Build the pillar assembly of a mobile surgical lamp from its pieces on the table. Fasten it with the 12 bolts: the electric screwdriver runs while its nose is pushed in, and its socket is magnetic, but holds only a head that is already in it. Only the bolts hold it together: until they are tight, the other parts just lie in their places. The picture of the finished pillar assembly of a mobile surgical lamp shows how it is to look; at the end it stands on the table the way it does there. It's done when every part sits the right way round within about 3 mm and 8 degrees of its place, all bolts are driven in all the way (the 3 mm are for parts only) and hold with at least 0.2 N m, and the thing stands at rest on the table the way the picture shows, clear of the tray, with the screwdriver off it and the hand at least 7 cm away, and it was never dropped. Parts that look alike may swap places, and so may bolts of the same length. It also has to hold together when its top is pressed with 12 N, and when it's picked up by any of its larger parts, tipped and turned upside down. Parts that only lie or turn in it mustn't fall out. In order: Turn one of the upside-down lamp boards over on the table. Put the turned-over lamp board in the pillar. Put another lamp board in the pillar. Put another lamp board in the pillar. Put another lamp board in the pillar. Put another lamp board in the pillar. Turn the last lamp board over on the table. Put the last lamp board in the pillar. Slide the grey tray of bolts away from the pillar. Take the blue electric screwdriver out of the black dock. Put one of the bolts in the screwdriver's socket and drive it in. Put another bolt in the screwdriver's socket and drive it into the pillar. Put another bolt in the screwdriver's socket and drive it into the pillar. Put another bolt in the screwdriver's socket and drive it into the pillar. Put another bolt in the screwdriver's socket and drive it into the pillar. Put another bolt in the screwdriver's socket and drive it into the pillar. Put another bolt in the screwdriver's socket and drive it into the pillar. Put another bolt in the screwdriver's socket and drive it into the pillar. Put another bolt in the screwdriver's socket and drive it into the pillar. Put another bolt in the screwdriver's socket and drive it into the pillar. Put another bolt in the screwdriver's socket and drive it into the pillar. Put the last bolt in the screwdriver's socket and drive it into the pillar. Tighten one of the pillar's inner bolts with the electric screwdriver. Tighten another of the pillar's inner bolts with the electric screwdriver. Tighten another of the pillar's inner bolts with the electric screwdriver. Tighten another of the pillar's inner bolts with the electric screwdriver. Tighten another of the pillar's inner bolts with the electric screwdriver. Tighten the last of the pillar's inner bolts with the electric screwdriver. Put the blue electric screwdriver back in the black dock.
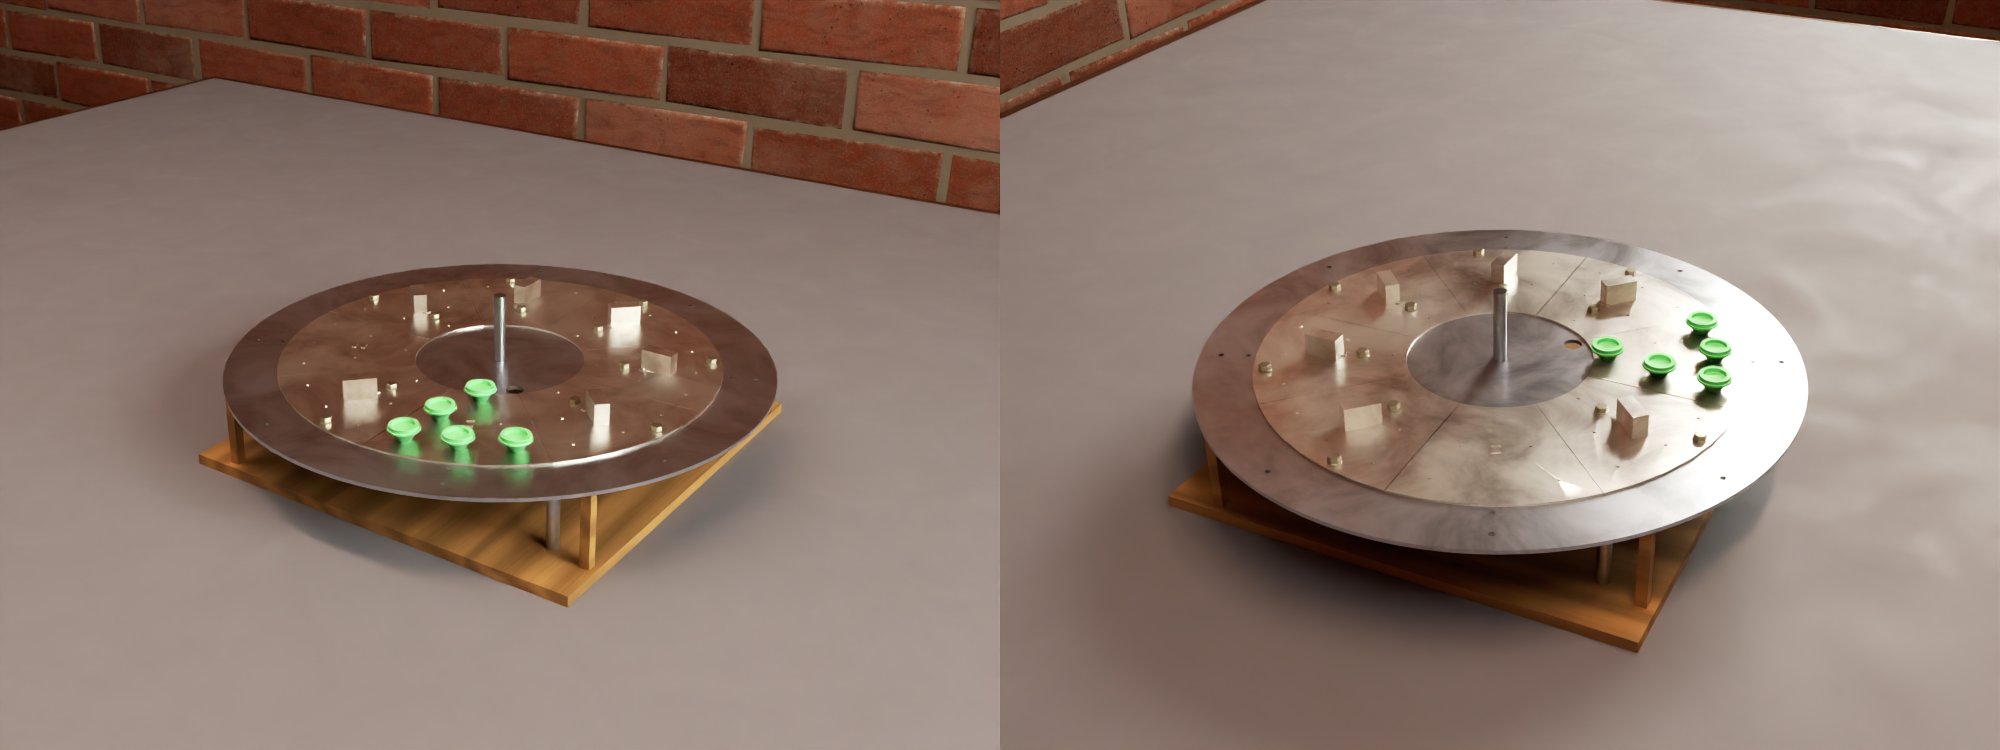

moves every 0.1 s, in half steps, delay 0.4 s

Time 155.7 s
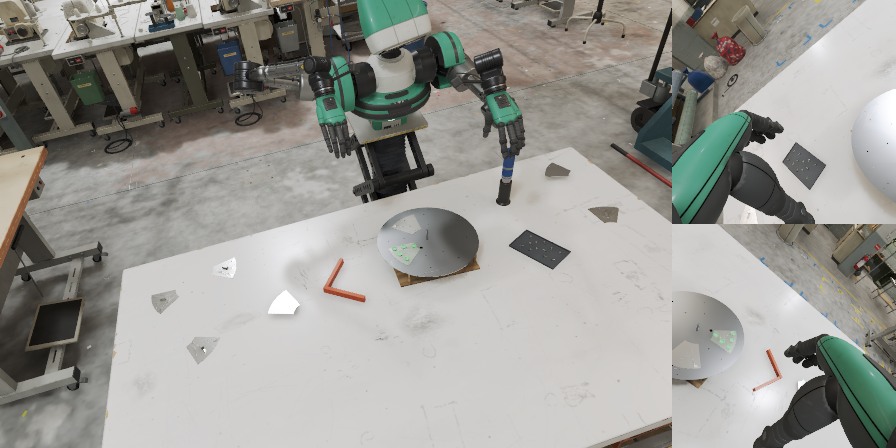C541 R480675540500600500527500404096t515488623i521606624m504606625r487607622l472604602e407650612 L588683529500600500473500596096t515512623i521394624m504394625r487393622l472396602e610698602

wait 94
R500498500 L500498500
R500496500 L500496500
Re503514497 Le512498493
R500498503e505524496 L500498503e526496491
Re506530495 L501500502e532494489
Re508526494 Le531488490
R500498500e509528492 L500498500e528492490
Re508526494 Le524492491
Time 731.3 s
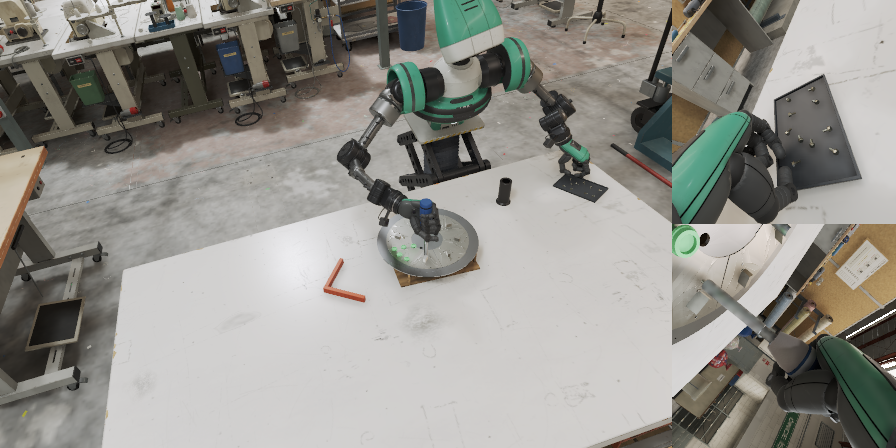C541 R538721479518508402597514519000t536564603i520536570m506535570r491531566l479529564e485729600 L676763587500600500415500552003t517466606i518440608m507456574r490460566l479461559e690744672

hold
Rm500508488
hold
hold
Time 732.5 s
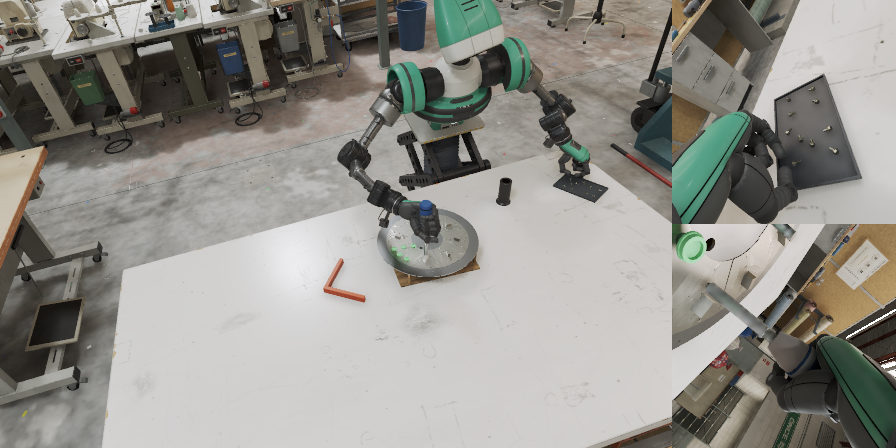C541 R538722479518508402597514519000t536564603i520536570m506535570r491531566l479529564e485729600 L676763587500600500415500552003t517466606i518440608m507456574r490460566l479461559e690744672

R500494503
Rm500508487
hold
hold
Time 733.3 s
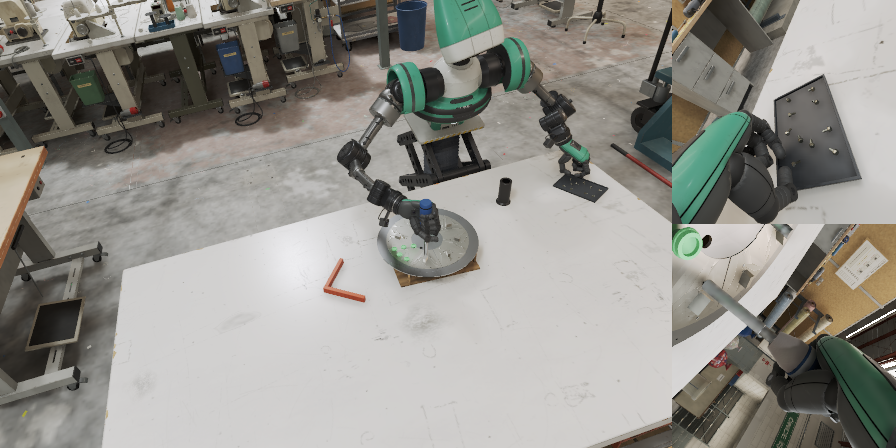C541 R538722479518507402597514519000t536564603i520536570m505535570r491531566l479529564e485729600 L676763587500600500415500552003t517466606i518440608m507456574r490460566l479461559e690744672

hold
R507500502499500506500m501508487
R521500503498500520500
R534500506494500531500
R536502506494500534500
R531502506495500528500
R518500503497500518500
R507496502499500508500m500508487
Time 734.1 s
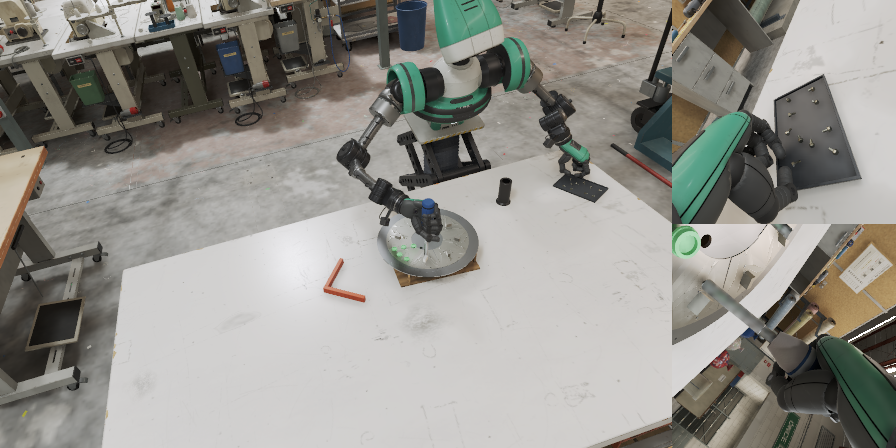C541 R541722480518508402595523519000t536564603i520536570m506535570r491531566l479529564e484726599 L676763587500600500415500552003t517466606i518440608m507456574r490460566l479461559e690744672

R503492500
R494486499499500496500
R480474498502500483500m499508487
R469466494505500472500
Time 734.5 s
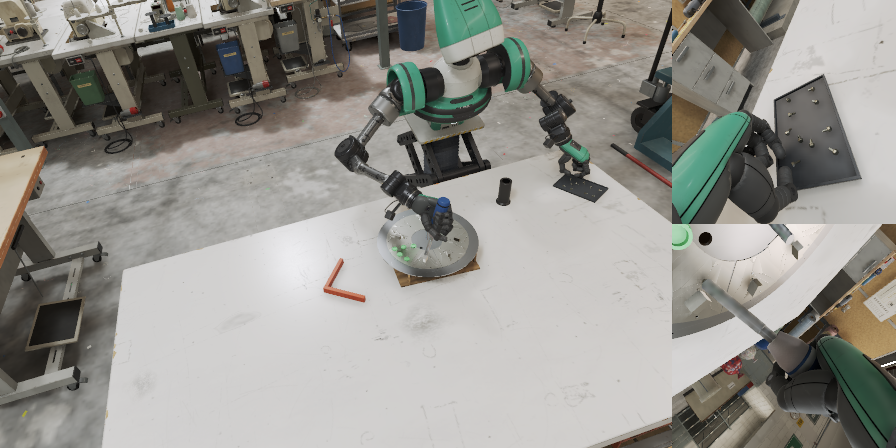C541 R546722481516507402590539518000t536564603i520536570m506535570r491531566l479529564e484724598 L676763587500600500415500552003t517466606i518440608m507456574r490460566l479461559e690744672

R464468494507500468500e503504503
R471482496507498474500
hold
hold
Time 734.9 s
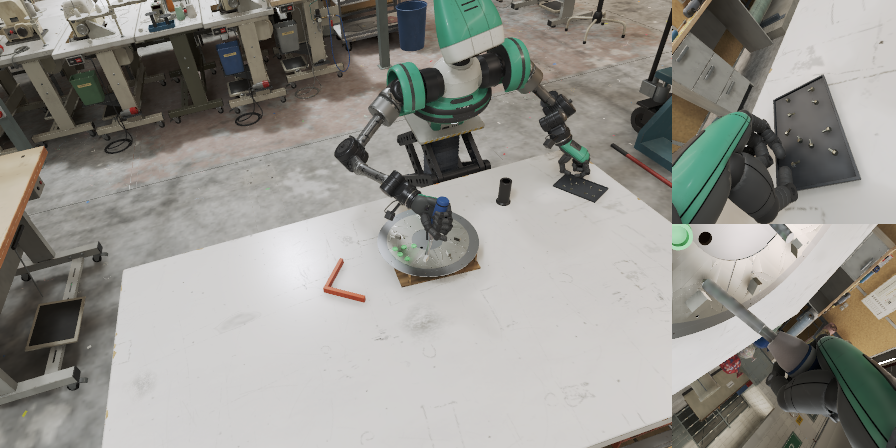C541 R544721480517507402592534518000t536564603i520536570m506535570r491531566l479529564e483724598 L676763586500600501415500552003t517466606i518440608m507456574r490460566l479461559e690744672

hold
hold
R498496501l498509485
hold
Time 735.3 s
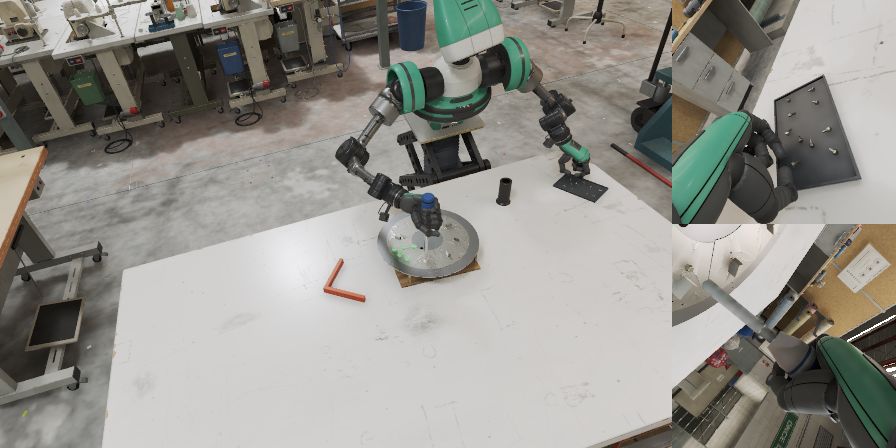C541 R539717479519507402597517520000t536564603i520536570m505535570r491531566l479529564e484726599 L676763587500600500415500552003t517466606i518440608m507456574r490460566l479461559e690744672

hold
Rl499509484
hold
hold
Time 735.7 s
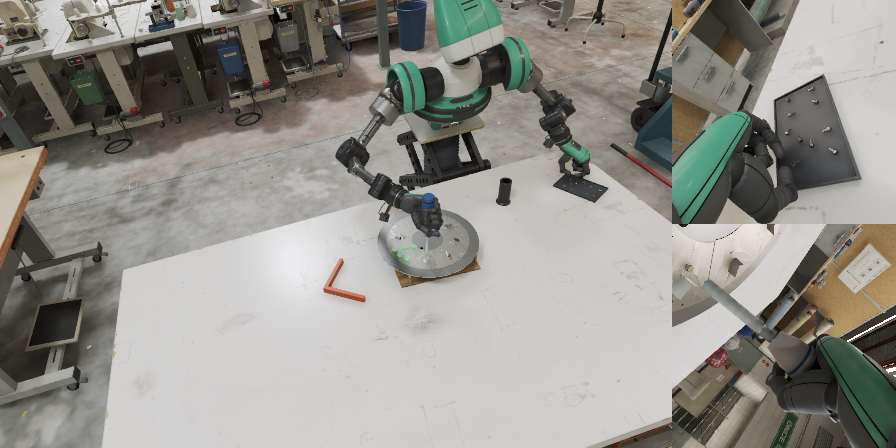C541 R539716479519507402597517520000t536564603i520536570m505535570r491531566l479529564e484726599 L676763587500600500415500552003t517466606i518440608m507456574r490460566l479461559e690744672

Rl500510484
hold
Rm500508488
hold
hold
Rl499509484
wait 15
Rr498510487
hold
Rm501508487
hold
Rl500509483
Rr499510486
Rm500508487
hold
hold
hold
hold
hold
Rm499508487
hold
hold
hold
hold
hold
hold
hold
Rm500508487
Rr499510486
hold
L497504497500502500500
L494510489500504500500
L495514488500504500500
Rr499509485 L496514493
R501498502502500499500 L499510498
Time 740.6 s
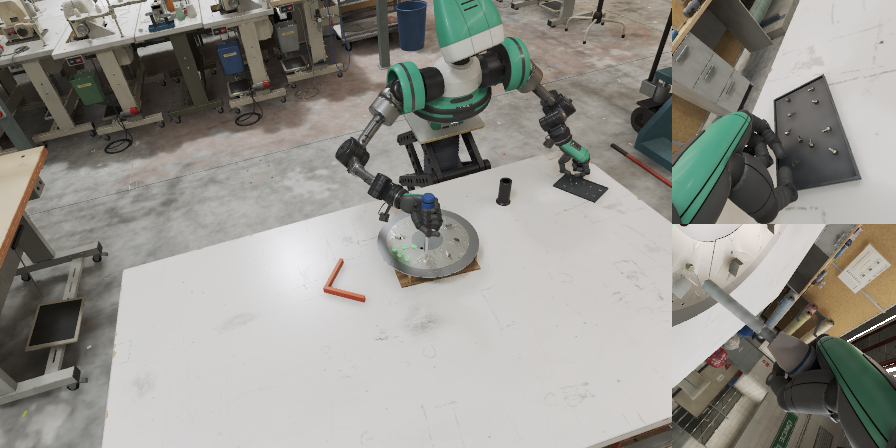C541 R539716479519507402597517519000t536564603i520536570m505535570r491531566l479529564e484726599 L676763586500600500415500552003t517466606i518440608m507456574r490460566l479461559e690744672

hold
hold
hold
hold
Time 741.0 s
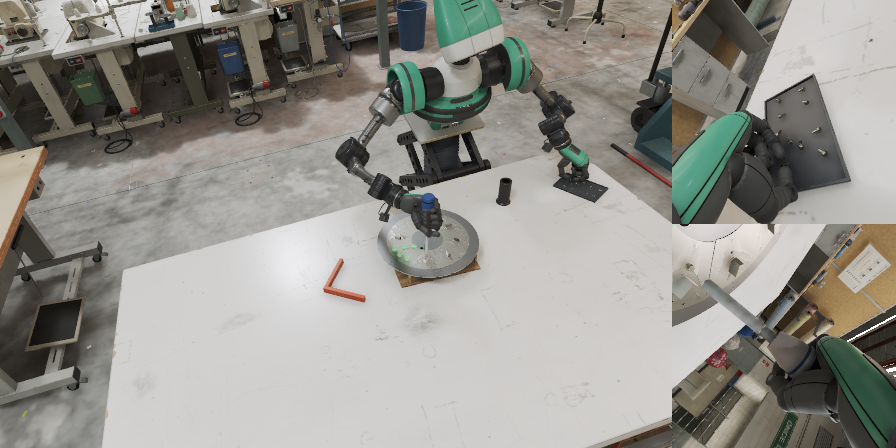C541 R539716479519507402597517519000t536564603i520536570m505535570r491531566l479529564e484726599 L675766584500600501416500554003t517466606i518440608m507456574r490460566l479461559e689745671

hold
Lt500496500i500505500
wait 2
L498500501t500498500i500504500
Li500504500
Lt500502500i500500499
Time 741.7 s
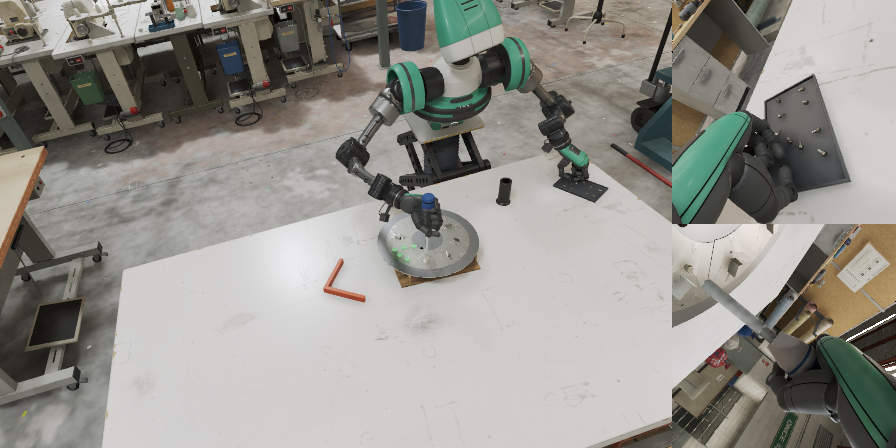C541 R539717479519507402597516519000t536564603i520536570m505535570r491531566l479529564e484726599 L675766584500600500416500554000t517464606i518443607m507456574r490460566l479461559e689745671

Lt501500498i501502498m500500498r500500499l500499499
Lt501497497i501504497m500500497r500500497l501500497
L501500502t501494498i501506498m500500497l501500497
Rm501508488 Lt500496499m500500497r500500497l501500497
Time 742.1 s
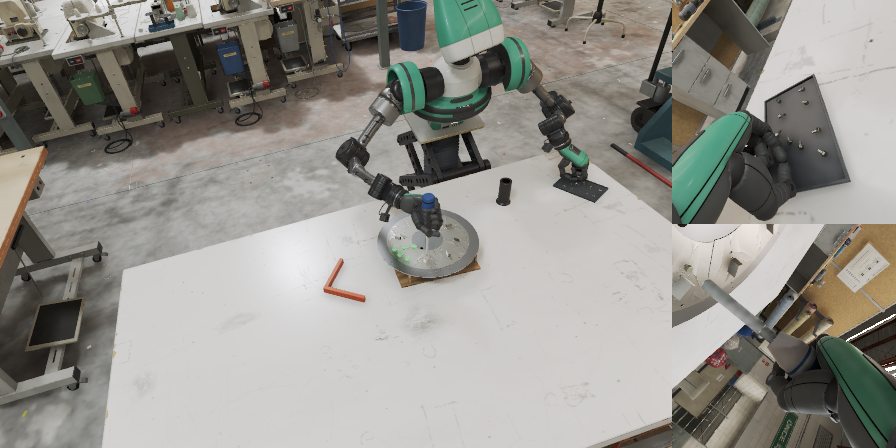C541 R539717479519507402597516519000t536564603i520536570m505535570r491531566l479529564e484726599 L675766584500600500416500554000t517462606i519446608m507456574r490460566l479461559e689745671

Lt500496499m500500497r500500497l500500498
Lt500495498i501505498m500500497r500500497l500500498
Rr500510486 L500502500m500500497r500500497l500499498
Lm500500497r500500497l500499498
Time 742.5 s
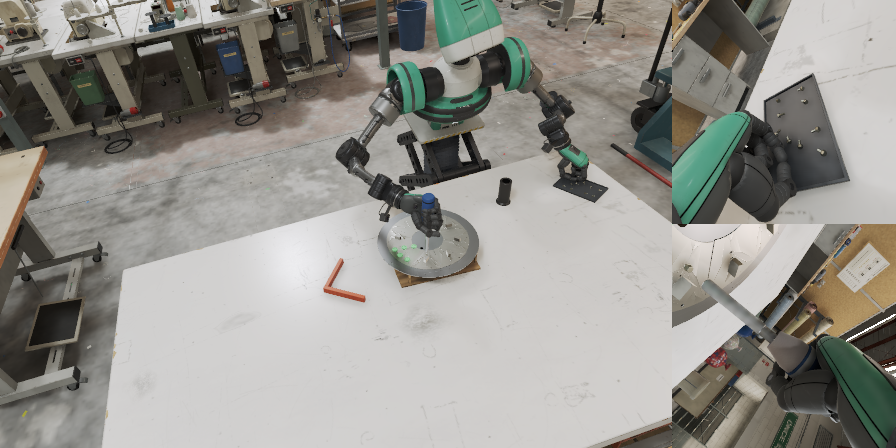C541 R539717479519507402597516519000t536564603i520536570m505535570r491531566l479529564e484726599 L675766584500600501416500554000t518461605i519448606m507456571r490460563l479461557e689745671

Rm500508487l499510484 Lm500500497l500499498
Li500505497m500500497r500499498
Rr499510486 Ll500499499
Rm499508488 Lm500499498r499499499l500499499e457538507
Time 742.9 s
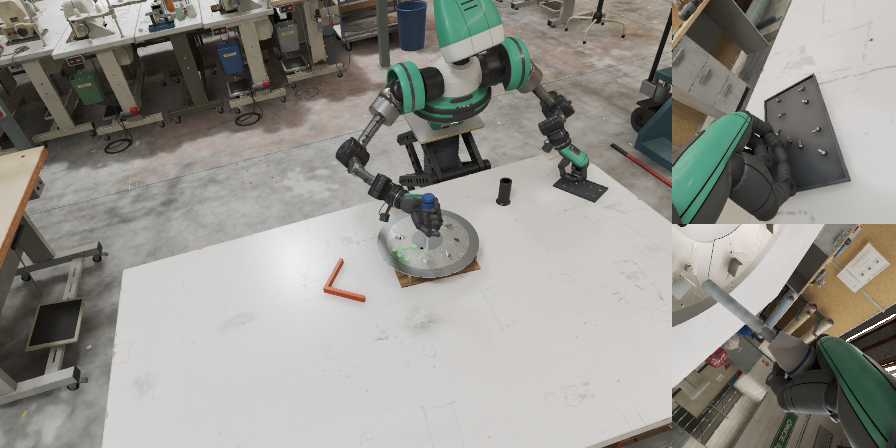C541 R539716479519507402597516519000t536564603i520536570m506535570r491531566l479529564e484726599 L675766584500600500416500554000t518461605i520448607m507456568r491460560l479461554e689745671

Lr499499499
L500502503500500500500l500499499
R511488504504500499500 L497492500500506497500r500499499
R530476509509498498500 L495478497502514496500r500498499
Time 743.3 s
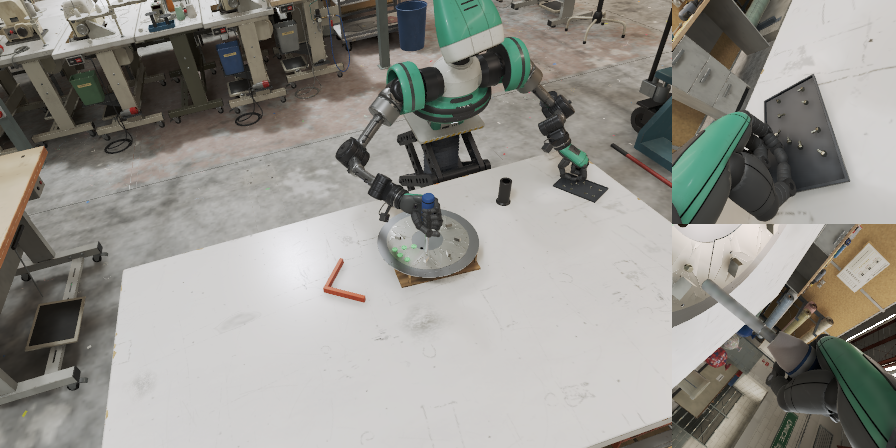C541 R539717479519507402597516519000t536564603i520536570m506535570r492531566l479529564e484726599 L675766584500600500416500554000t518461605i519448607m507456564r491459557l479459552e689745671

R557478515513494494500 L488476489502530493500
R581496519521490491500r498510486 L479488481502546490500
R596514522528486487500e525500474 L474496475504558489500
R600522524531486487500 L473498473504564489500
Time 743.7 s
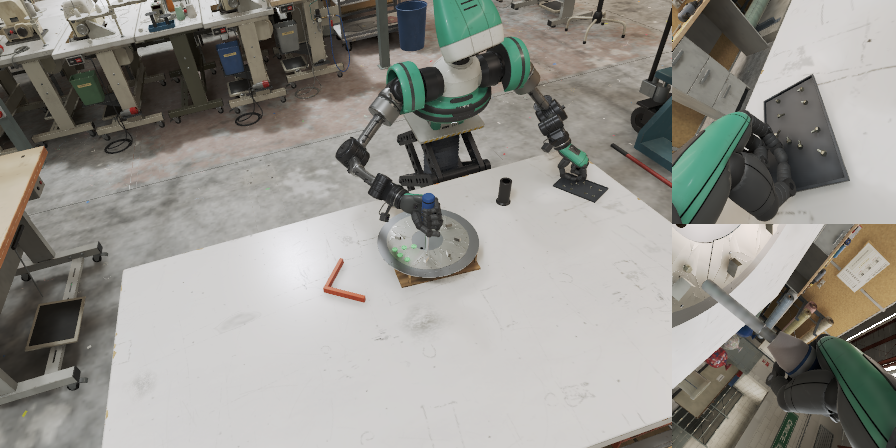C541 R540716479519507402597516520000t536564603i520536570m505535570r491531566l479529564e484726599 L674766584500600500417500556000t518461605i519448607m507455563r490458556l478458551e683749672

R602526522533486486500 L471500475503566487500
R602524522531486484500 L472498476503566487500
R602526520531484484500 L474498478503566487500
R602528517531486484500e560506472 L474500475501566489500
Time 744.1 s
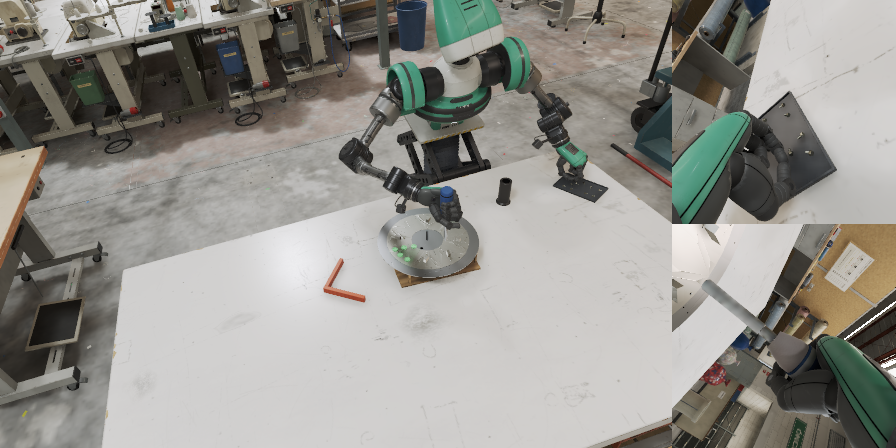C541 R556715483526519405596506528000t536564603i520536570m505535570r491531566l479529564e488724594 L671763580508600502438504578000t518461605i519448607m507455563r490457556l478458551e687746671

R603528518533486486500 L473500473498566488500
R600528521531486487500r499510486 L472500476498566488500
R599530522530486486500m500508487 L472498476495566488500
R597526521531486484500 L472498476494566489500
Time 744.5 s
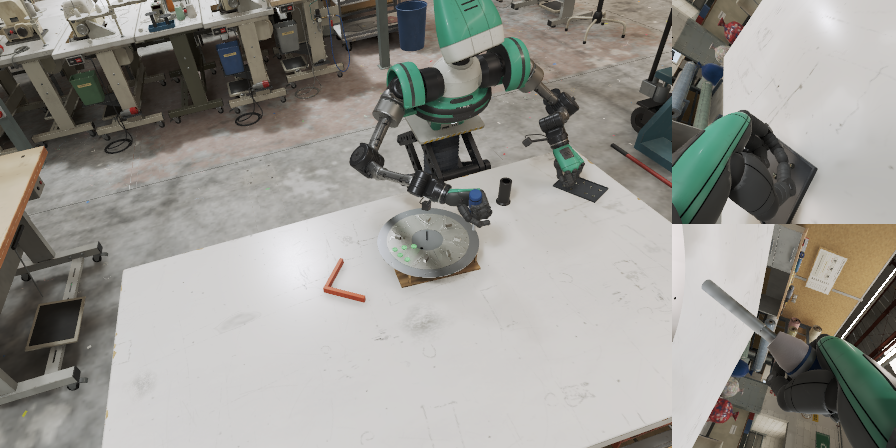C541 R578722488539536415592488537000t536564603i520536570m505535570r491531566l479529564e498727588 L665763575518598499482505598000t518461605i519448607m507455563r490457556l478458551e692741671

R599526522530486486500 L474498478494566489500
R599526525527488488500e569500487 L475500476492566491500
R596534532522490492500 L477500475491566492500
R592538538518492493500 L477500478489568493500
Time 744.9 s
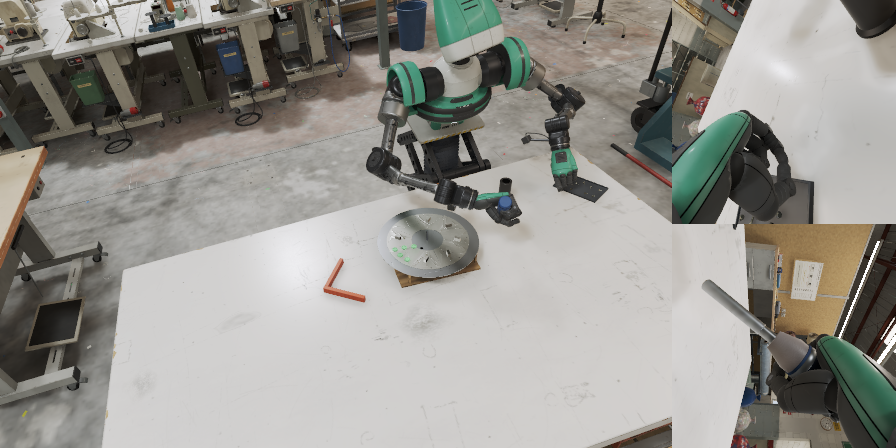C541 R603731493553551432585467541000t536564603i520536570m505535570r491531566l479529564e517729582 L659763568524596485537505593000t518461605i519448607m507455563r490457556l478458551e697735669

R584540545513494494500 L477498478488568495500i501505496
R578540547509496495500 L478498477488566495500
R568536542507496496500e536514512 L477498475488566495500
R559532537507496496500 L476500474488566495500
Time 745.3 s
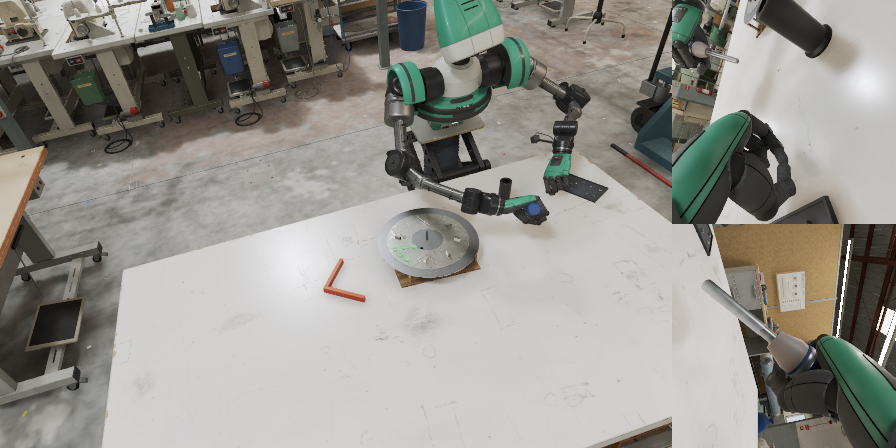C541 R625738499563557447578452541000t536564603i520536570m505535570r491531566l479529564e532730581 L653763562521593469576504565000t518461605i519448607m507455563r490457556l478458551e699732665

R545528533506498498500m501509488 L478502477488562495500
R532526536l500510484 L481502480488554495500
R520520533503500500500 L484506484490542498500
R510516528 L490512490493528498500
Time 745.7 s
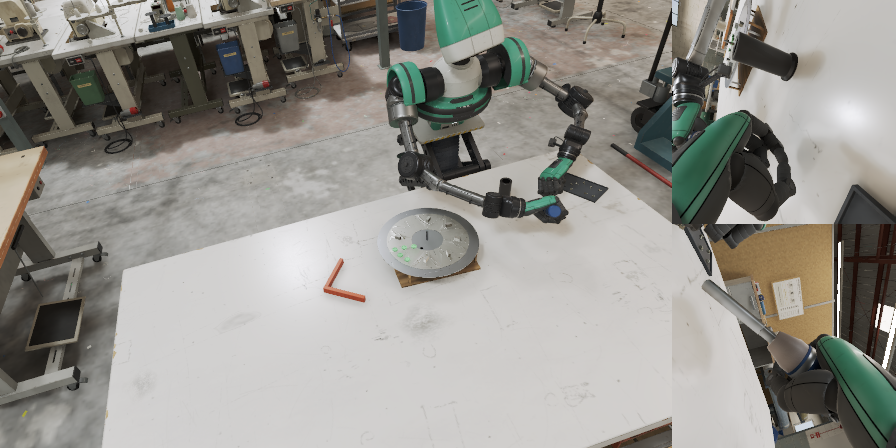C541 R640746507567558453575447540000t536564603i520536570m505535570r491531566l479529564e539733583 L648763558508589456596504526000t518461605i519448607m507455563r490457556l478458551e698732659

R504508517m500508488r499510486 L496514495497514497500
L499506498
R500498503 L498498501
hold
